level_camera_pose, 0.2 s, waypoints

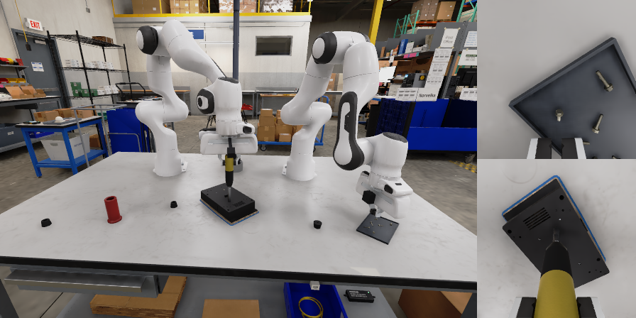R -32 279 741, 0 100 0, -99 0 -11, 30. L 500 448 686, -1 100 0, 17 0 -99, 7. Camera 487, 0 34 94, 100 -1 0
R492570435500600500401500489030 L625612421499600500517500401007

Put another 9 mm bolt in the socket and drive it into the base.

R492571436500600500401500489000 L625612421500600500517500402009
